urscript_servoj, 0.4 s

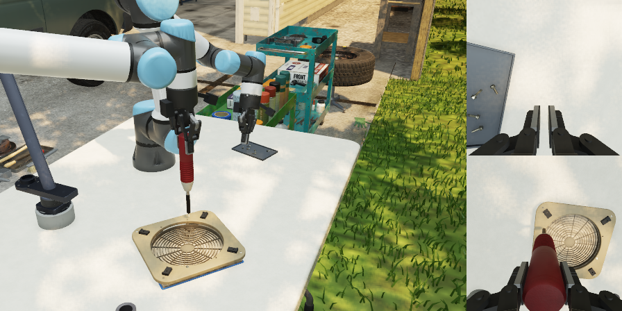R joints 48 15 86 102 90 -9, 360 116 261, 2 1 -100, 85 -53 1, 35. L joints -64 -7 136 109 79 113, 343 580 86, 3 -38 -92, -4 -92 38, 9. Camera 871 -792 732, -35 83 -44, 92 39 1
servoj([0.8424, 0.2620, 1.4993, 1.7787, 1.5725, -0.1651]) # right
rq_move(149) # right
servoj([-1.1095, -0.1294, 2.3659, 1.8948, 1.3715, 1.9656]) # left
rq_move(228) # left

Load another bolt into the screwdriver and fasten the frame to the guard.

servoj([0.8426, 0.2612, 1.4967, 1.7757, 1.5727, -0.1647]) # right
rq_move(178) # right
servoj([-1.1492, -0.1441, 2.4066, 2.1539, 1.5202, 2.4244]) # left
rq_move(227) # left
